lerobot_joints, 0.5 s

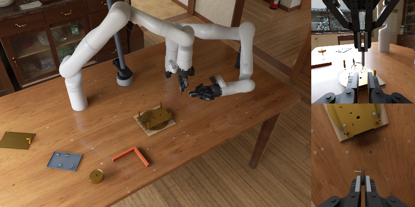R joints 52 43 1 63 -1 74 -161, 424 133 193, 0 0 -100, -94 34 0, 5. L joints -44 83 -47 86 -23 80 134, 448 199 136, -34 -94 0, -94 34 -3, 14. Camera 1343 -610 1194, -61 39 -69, 53 85 0
{"right_j1.pos": 52.3, "right_j2.pos": 43.3, "right_j3.pos": 1.3, "right_j4.pos": 63.3, "right_j5.pos": -1.0, "right_j6.pos": 73.6, "right_j7.pos": -161.0, "right_grip.pos": 6, "left_j1.pos": -43.6, "left_j2.pos": 83.0, "left_j3.pos": -46.6, "left_j4.pos": 85.7, "left_j5.pos": -23.1, "left_j6.pos": 79.7, "left_j7.pos": 134.4, "left_grip.pos": 16}

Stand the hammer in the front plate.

{"right_j1.pos": 50.2, "right_j2.pos": 42.0, "right_j3.pos": -1.6, "right_j4.pos": 66.7, "right_j5.pos": 1.1, "right_j6.pos": 71.5, "right_j7.pos": -148.7, "right_grip.pos": 0, "left_j1.pos": -45.1, "left_j2.pos": 77.3, "left_j3.pos": -46.2, "left_j4.pos": 87.4, "left_j5.pos": -23.8, "left_j6.pos": 80.9, "left_j7.pos": 129.5, "left_grip.pos": 25}
